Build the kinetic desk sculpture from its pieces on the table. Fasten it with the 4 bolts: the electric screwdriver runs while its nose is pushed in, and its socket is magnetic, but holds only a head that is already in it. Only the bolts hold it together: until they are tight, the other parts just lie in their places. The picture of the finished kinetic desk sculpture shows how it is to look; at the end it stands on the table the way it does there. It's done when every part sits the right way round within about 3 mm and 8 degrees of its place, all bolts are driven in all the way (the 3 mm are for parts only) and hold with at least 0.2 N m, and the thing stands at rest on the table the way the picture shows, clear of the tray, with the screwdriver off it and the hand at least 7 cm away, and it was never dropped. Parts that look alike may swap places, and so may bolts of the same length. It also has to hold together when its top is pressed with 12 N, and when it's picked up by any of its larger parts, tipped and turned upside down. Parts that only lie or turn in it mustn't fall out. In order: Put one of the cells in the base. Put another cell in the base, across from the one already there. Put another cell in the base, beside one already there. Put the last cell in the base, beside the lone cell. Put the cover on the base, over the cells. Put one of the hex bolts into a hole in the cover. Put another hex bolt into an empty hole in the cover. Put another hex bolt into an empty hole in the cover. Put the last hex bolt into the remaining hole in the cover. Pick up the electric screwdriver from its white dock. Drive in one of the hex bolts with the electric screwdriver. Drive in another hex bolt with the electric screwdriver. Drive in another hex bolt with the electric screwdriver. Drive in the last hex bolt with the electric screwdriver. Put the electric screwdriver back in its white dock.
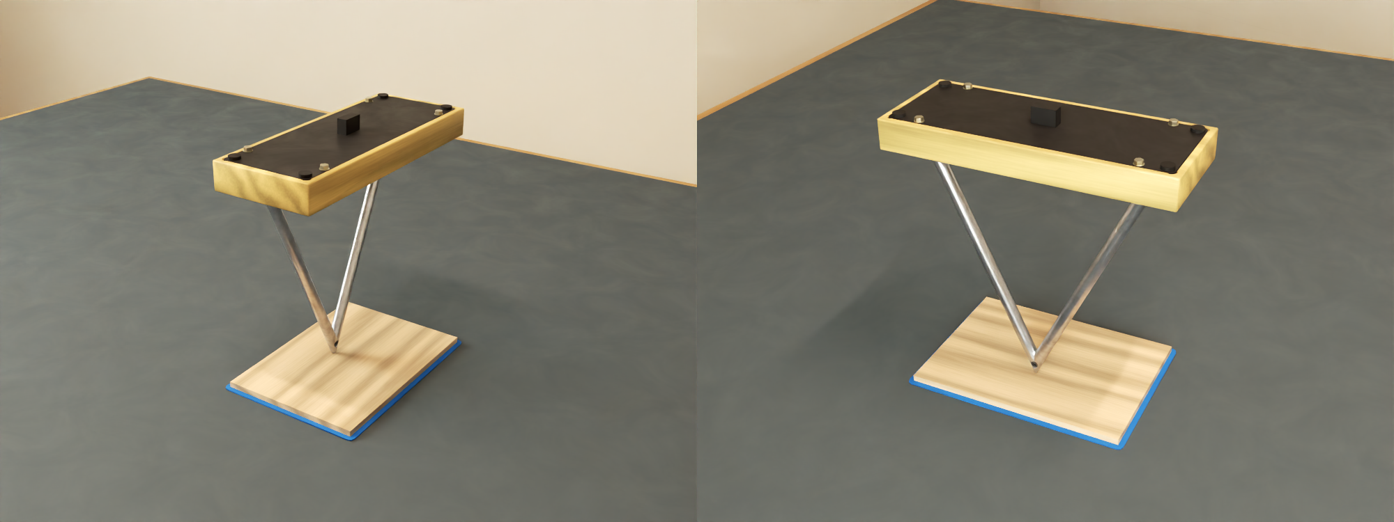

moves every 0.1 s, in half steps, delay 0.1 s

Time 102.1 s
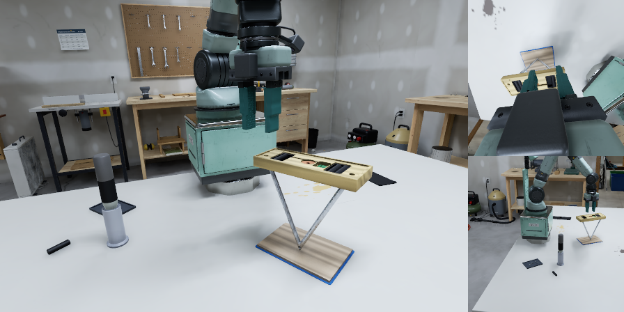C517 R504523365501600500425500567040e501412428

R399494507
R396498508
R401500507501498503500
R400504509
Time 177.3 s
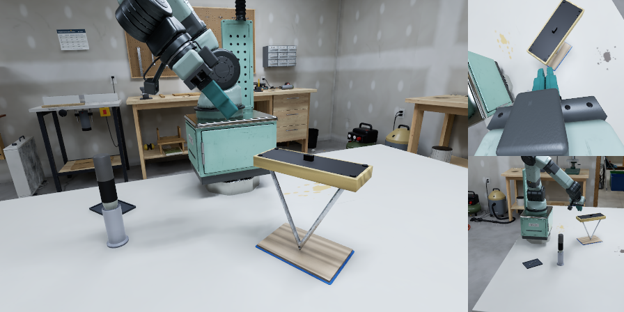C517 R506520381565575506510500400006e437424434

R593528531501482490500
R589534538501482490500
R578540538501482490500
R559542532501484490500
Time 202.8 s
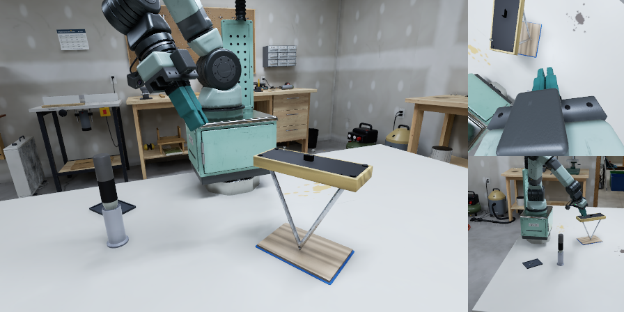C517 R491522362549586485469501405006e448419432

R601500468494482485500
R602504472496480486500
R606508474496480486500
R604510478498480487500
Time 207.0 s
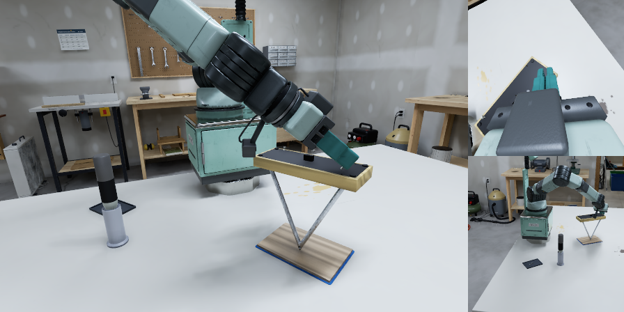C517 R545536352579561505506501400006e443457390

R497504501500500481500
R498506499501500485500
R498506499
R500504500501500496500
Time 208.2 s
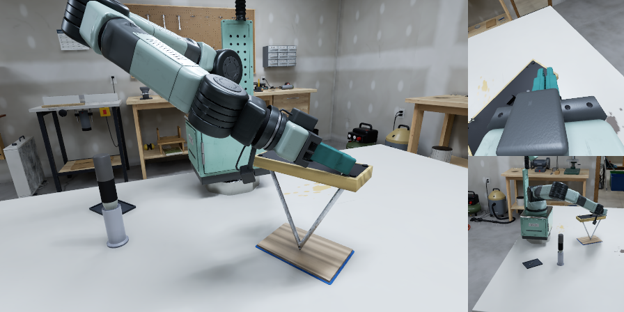C517 R545537352591541506506501400006e430478390

R496500501502500469500
R496500501501500471500
R496500501501500471500
R496500499502500480500
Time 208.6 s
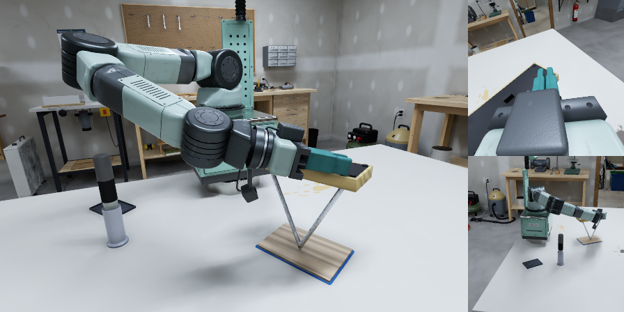C517 R544537352598519506506500400006e424499393

hold
R500502500
R500502500500500500500
hold
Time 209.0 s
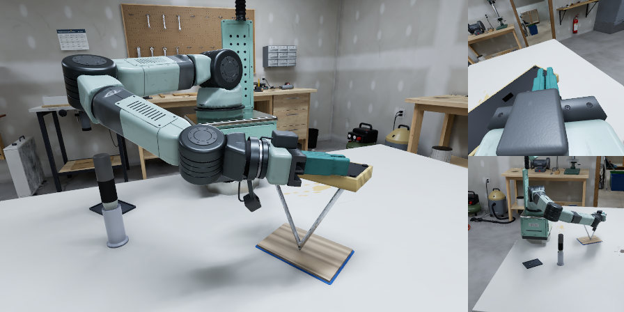C517 R544537352599513506506501400006e423502394

hold
hold
hold
hold
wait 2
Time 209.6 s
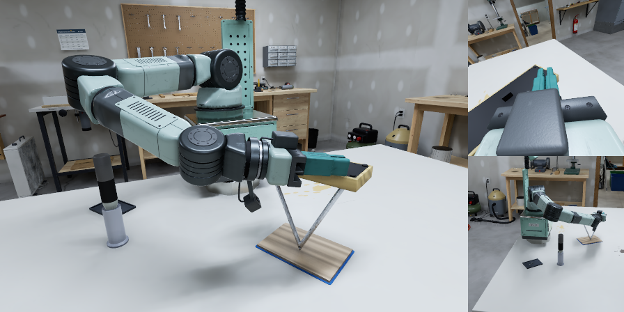C517 R544537352599513506506501400006e423502394

hold
hold
hold
hold
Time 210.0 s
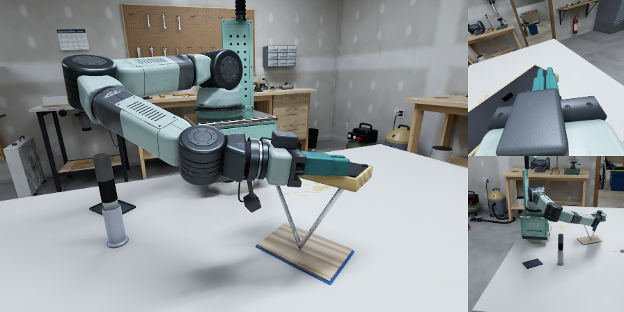C517 R544537352599513506506501400006e423502394

hold
hold
hold
hold
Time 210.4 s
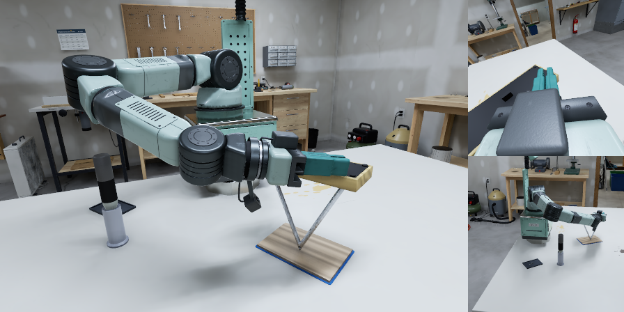C517 R544537352599513506506501400006e423502394

hold
hold
hold
hold
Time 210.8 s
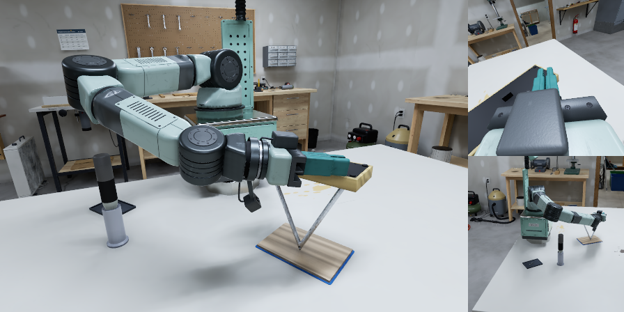C517 R544537352599513506506501400006e423502394

hold
hold
hold
hold
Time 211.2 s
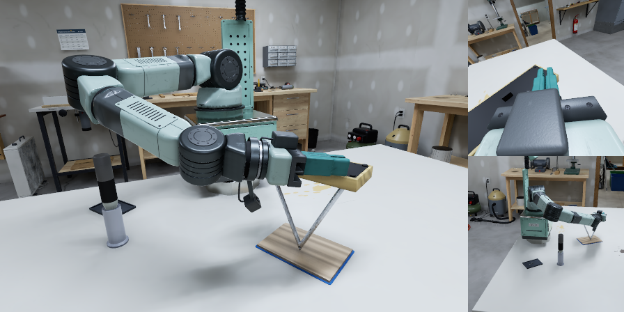C517 R544537352599513506506501400006e423502394

hold
hold
hold
hold
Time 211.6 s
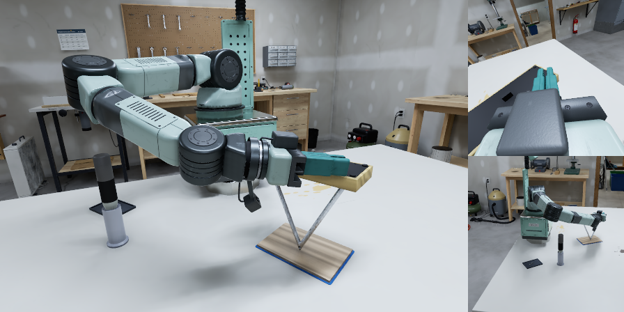C517 R544537352599513506506501400006e423502394

hold
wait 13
R500500500500500500514
R500500500500500500506
hold
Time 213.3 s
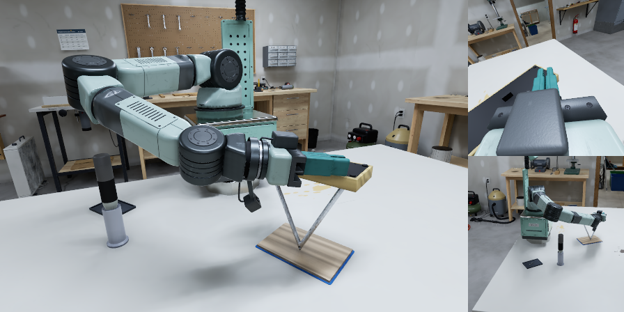C517 R544537352599513506506501400010e423502394

hold
hold
hold
R500496500
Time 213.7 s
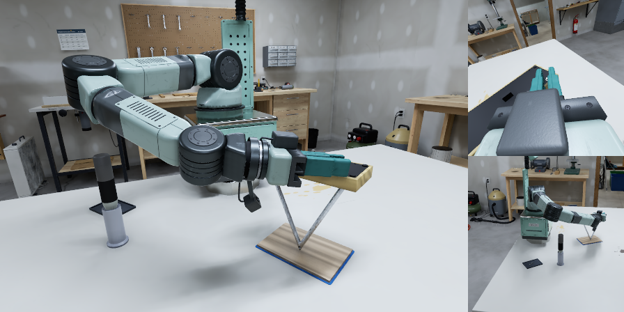C517 R544537352599513506506501400012e423502394

R500488500
R494470498499502504500
R483446494499504515500
R464432488499508523500
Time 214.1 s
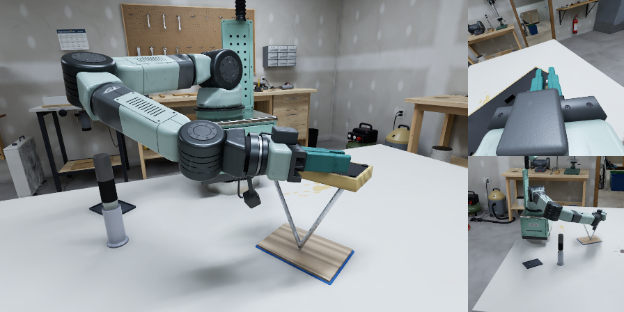C517 R543533351599515505505500400012e422493395

R441436481499514529500
R419446477502520532503
R408458480503524530500
R397468481503530530495e499376580
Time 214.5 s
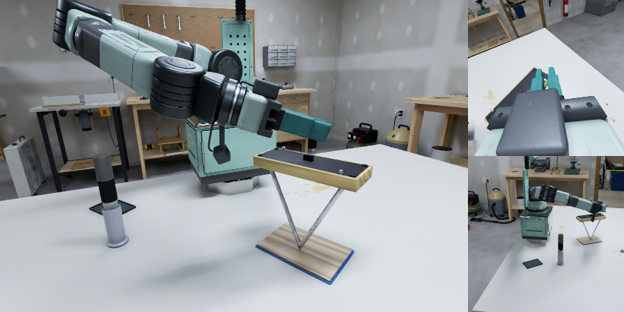C517 R528520347593537494493501400015e420464407

R395478486505532529500
R392486494508534528500
R386488500508540526500
R386494507509542524500
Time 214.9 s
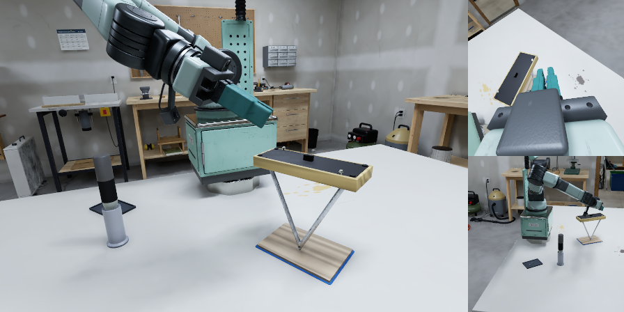C517 R502515345576558471464501407009e422441425

R385498510511544523500
R385500517514548521500
R387500524515550520500
R394502528516550516500
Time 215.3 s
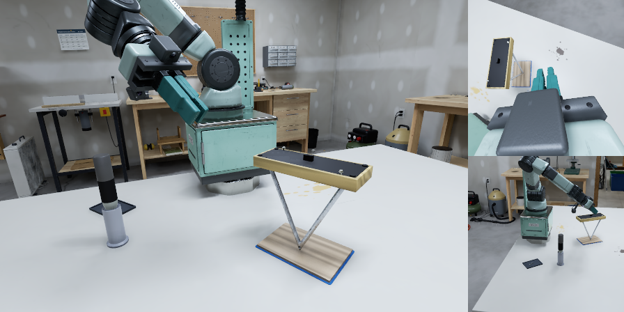C517 R479515348555571456436501423009e432425441

R399502532516552514500
R401504537515554511500
R407508541516554509500
R410512542516552508500
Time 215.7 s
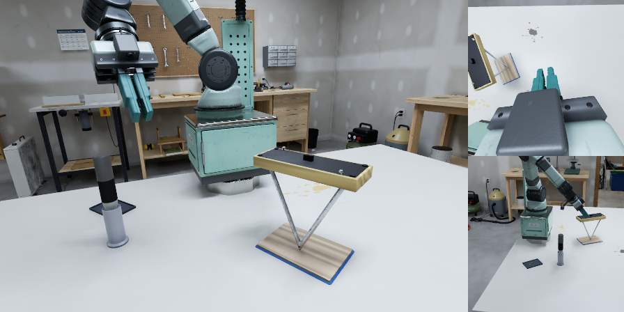C517 R457516356528581448411501454009e447415449

R416516544515552505500
R421518548515556505500
R431518551514554502500
R433518556513554500500
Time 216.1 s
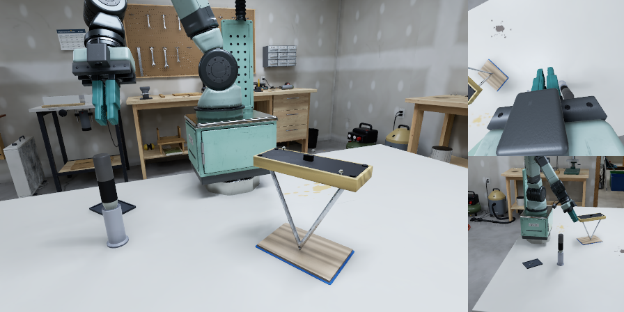C517 R437519367502588452400501498009e458410449

R434522558513556500500
R441524556513554500500
R446528560511556497500
R450528562509556497500
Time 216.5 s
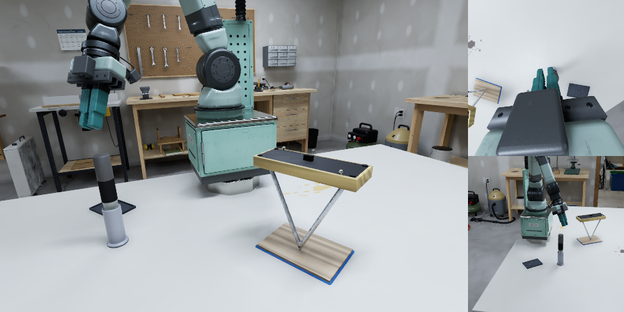C517 R425524378486591461406501534009e464409446

R452530562508556496500
R455534565508558496500
R460538565508556494500
R465540560506556496500
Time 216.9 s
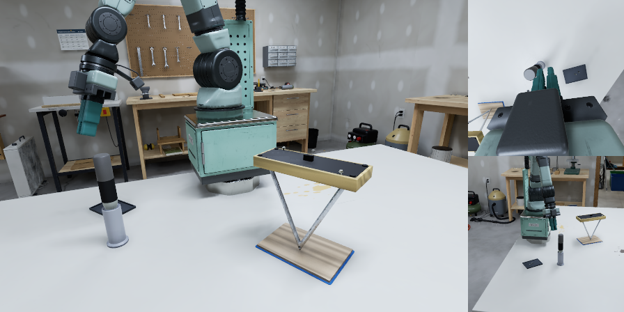C517 R414532394475594477433501574009e464410439

R470544558504556495500
R474544554504556495500
R476546553504556495500
R480548548503556497500
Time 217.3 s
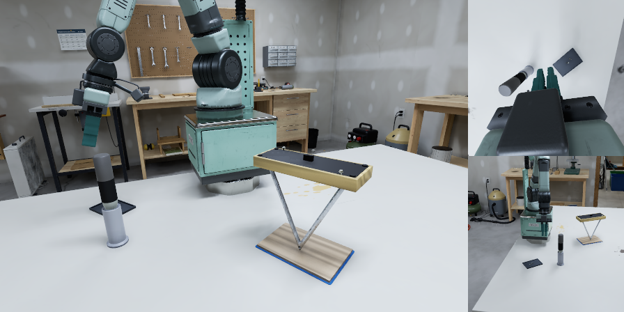C517 R408541406472596491470500595009e461414429

R482552547501556496500
R486552544501554496500
R490554543501556496500
R491556539499558497500
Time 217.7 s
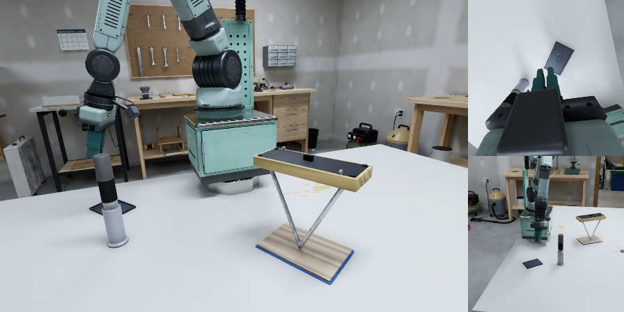C517 R405551415473596502507500600009e454422418

R493558534499558497500
R494560530499556497500
R496560524499556497500
R498560520499556497500
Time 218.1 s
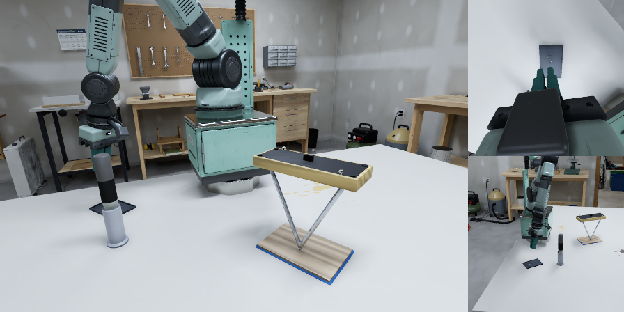C517 R404564422478597512548500588009e444433410

R499560516500556500500
R499560515500556500500
R499556508498552499500
R501550504498546499500
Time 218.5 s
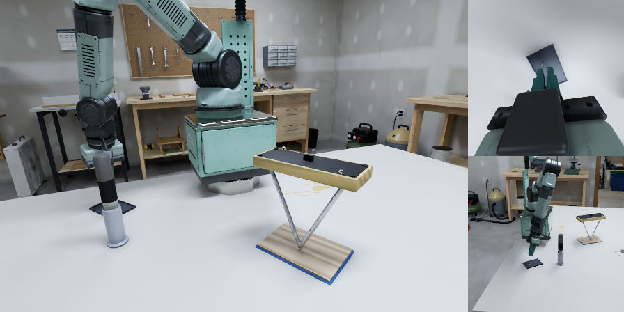C517 R403577425485597520580500560009e437446403

R502538501500534500500
R502526501500522500500
R501516503500510500500
R499508502
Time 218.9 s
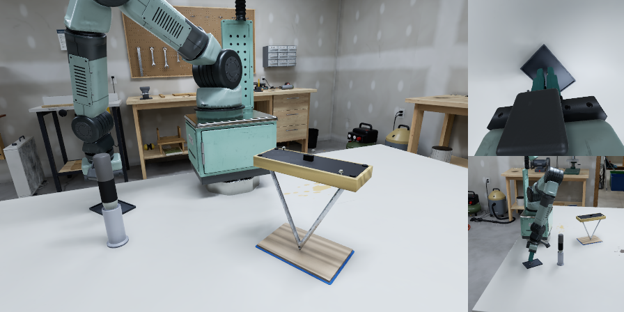C517 R404585426491597522592500540009e435452399

hold
hold
hold
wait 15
R500504500496500499500
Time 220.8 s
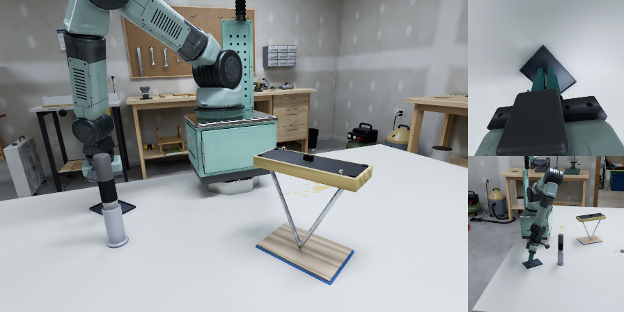C517 R404586426491597522592500540009e435452399

R503510499491502495500
R503514499485502493500
R500518500484502492500
R500516500487502494500
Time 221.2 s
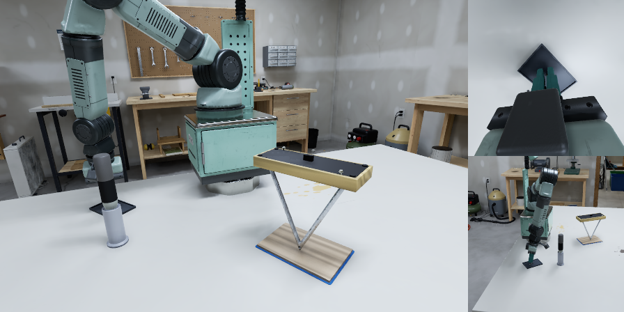C517 R404588426494599515592500539009e424451411

R498512499492500497500
R501506498
hold
hold
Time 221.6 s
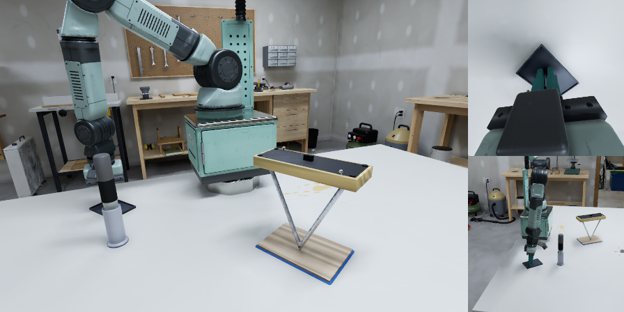C517 R404590425496599510592500539009e420452415

R499500502500502500503
R500500500500502500503
R500500500500500500503
R500500500500500500496
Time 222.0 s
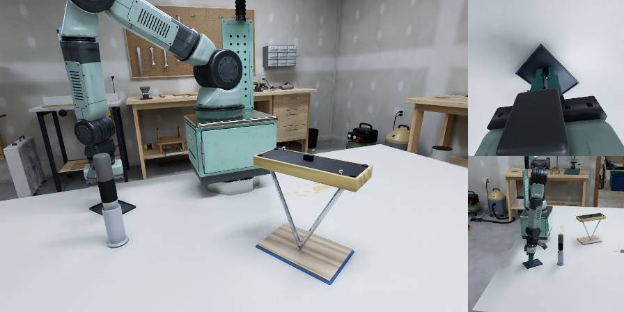C517 R404590425496599510593500538012e420452415

R500500500500500500500
hold
hold
hold
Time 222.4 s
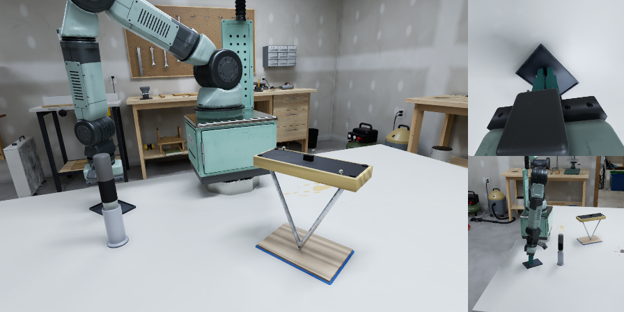C517 R404590425496599510592500538007e420452415

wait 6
R499498502
R501498503
R505500504
R509500503
R508502503
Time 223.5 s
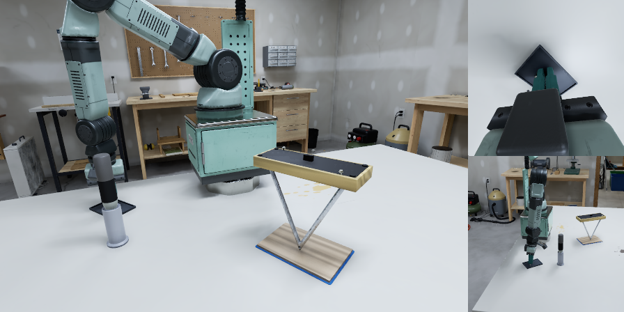C517 R405590426496599510592500538007e420451416

hold
hold
R500500500500500500506
hold
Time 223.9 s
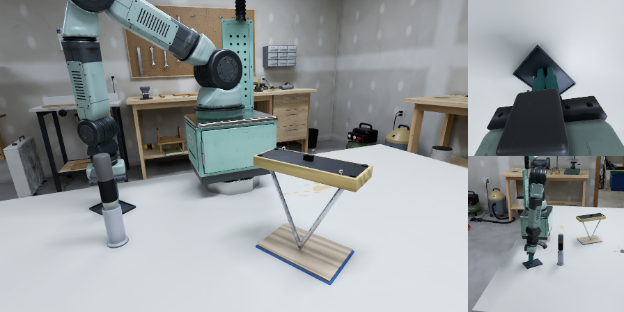C517 R405590426496599510592500538008e420451417

hold
hold
hold
R500492500504500501500
R500482500508500503500
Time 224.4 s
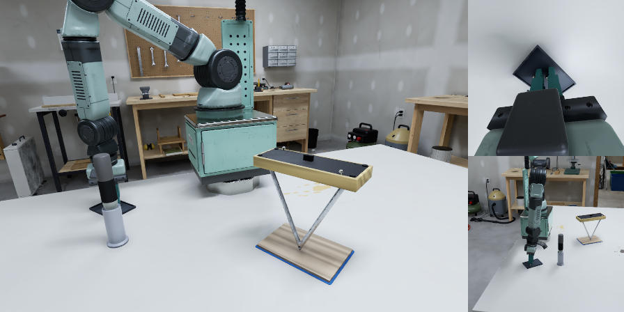C517 R405590426496599511592500538013e421451415

R501480498509500503500
R500482500508500503500
R500488500504500501500
hold
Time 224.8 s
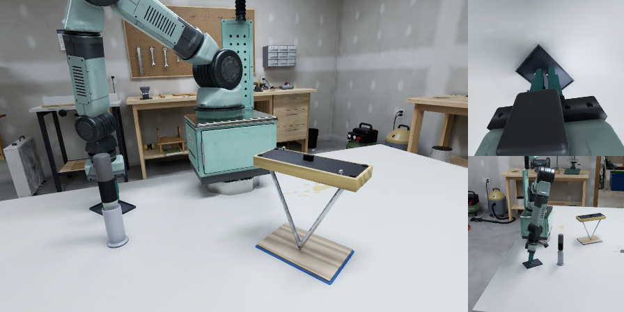C517 R405586426494599516592499538013e428449407

hold
hold
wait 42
R502504501498500499500
R500510500492500497500
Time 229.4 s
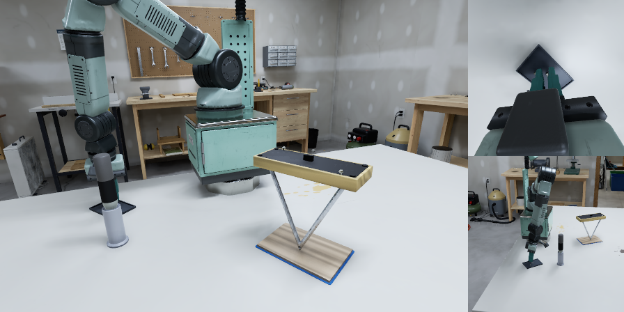C517 R406586426494599516592499538013e428450408

R499518502487500494500
R499522504484500492500
R499520502485500495500
R498514499
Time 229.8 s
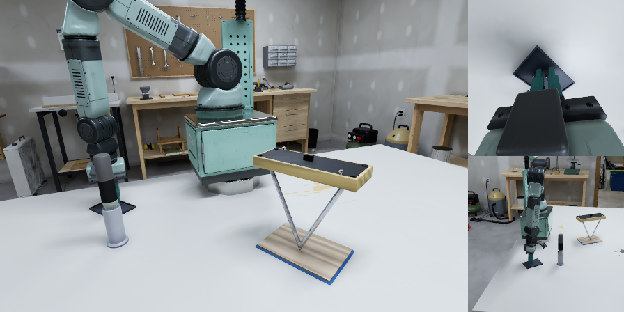C517 R405590427499600505592499538013e416451423

R498508499496500499500
R501502498499500497487
hold
R500502500
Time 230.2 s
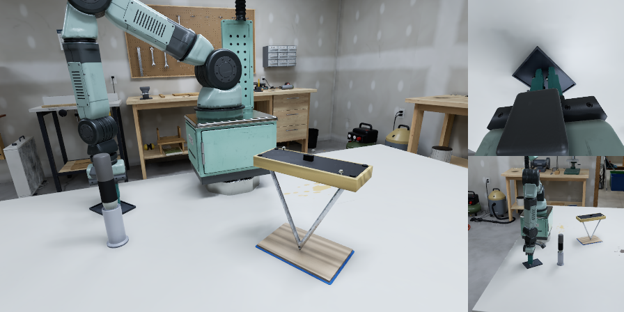C517 R405591426500600504592499538006e415451425

hold
hold
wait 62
R500494500
R500480500502498501500
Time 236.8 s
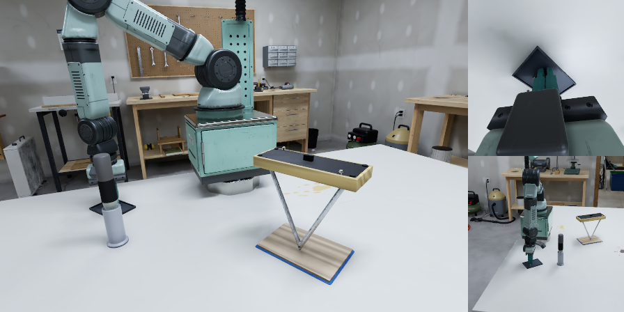C517 R405591427500600504592499538006e415451425

R501452498503494503500
R503424497505488504500
R503406492509484503500
R502402486509482503500
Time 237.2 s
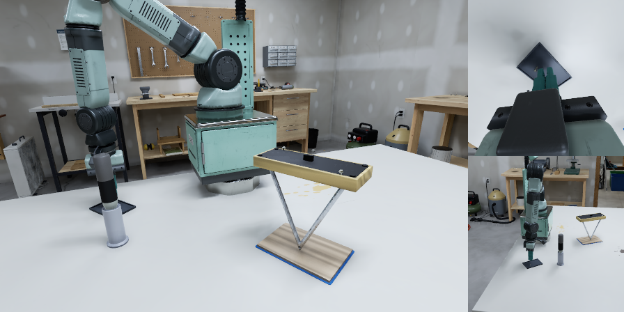C517 R406579426497600506590500544006e430439417

R504398476509482505500
R506402470511482506500
R511404461511480506500
R514406452511480506500
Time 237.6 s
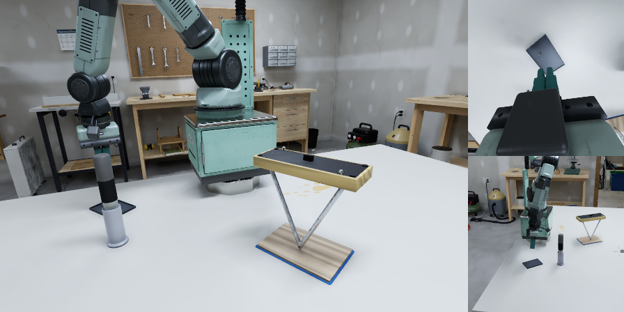C517 R407557421492599513583500556006e456427409

R519414443511482506500
R524420434508482507500
R529430432508482507500
R532436428508482507500
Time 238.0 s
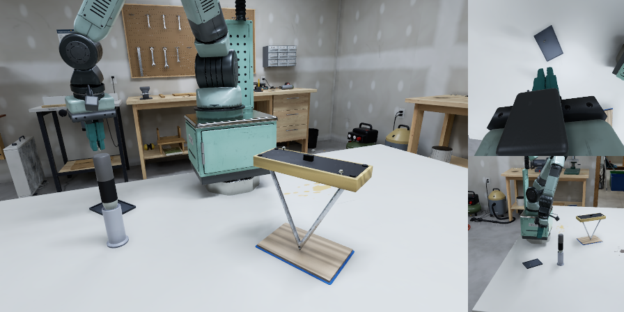C517 R411538408485597517574499567006e478422408

R542440425508480509500
R550446424508480509500
R552454425508482507500
R557460422506482506500
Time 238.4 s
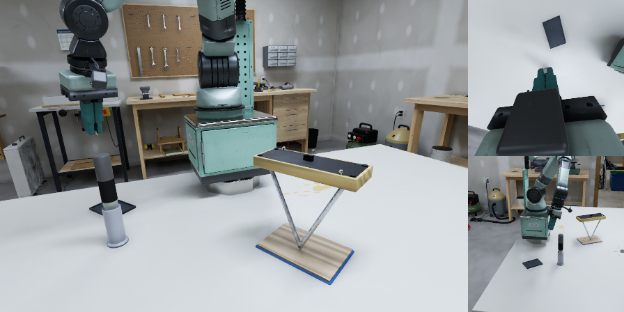C517 R421526392477595520564499577006e494421410

R564468426506480508500
R568472434506482508500
R576476437506482508500
R580480436506482508500
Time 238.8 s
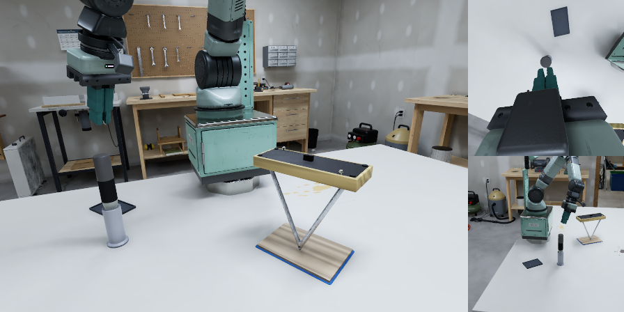C517 R435519376468593521552499585006e507422412

R587484440505480510500
R592488446503480509500
R592490450503482509500
R588492455504482508500
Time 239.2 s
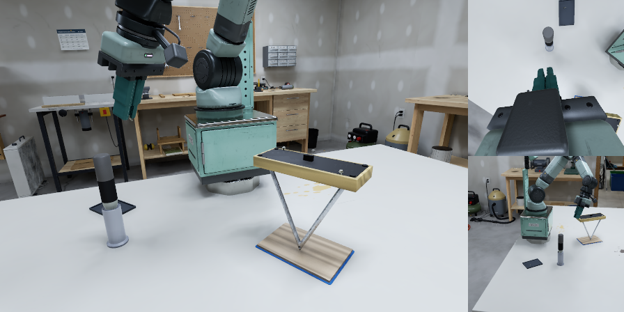C517 R454515364459589518539499592006e520426414

R593496461504482508500
R593500466503482509500
R598504471503480511500
R600506478503480509500
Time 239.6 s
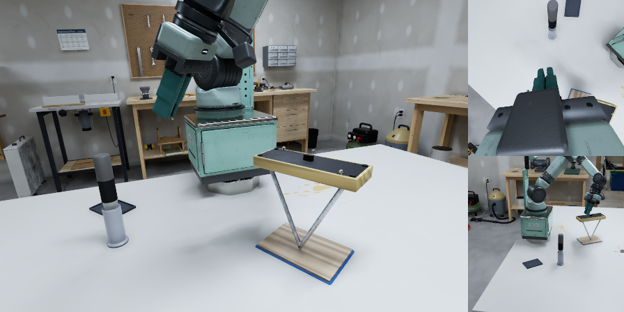C517 R475514355450585514526499597006e531430417

R601508483501482509500
R601510487501482509500
R601510493501482509500
R606512497501482511500
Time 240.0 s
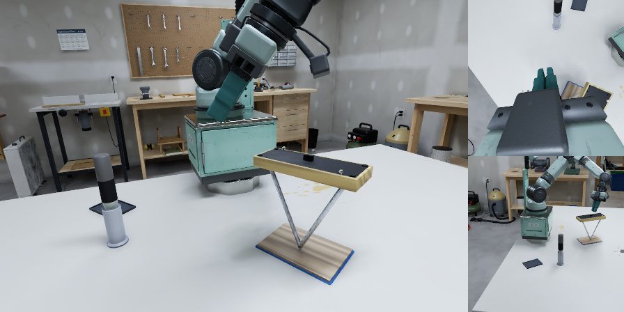C517 R500516352442581507511499599006e542436422

R602516502501482511500
R600518510501482511500
R598518515501480509500
R597518519499480508500
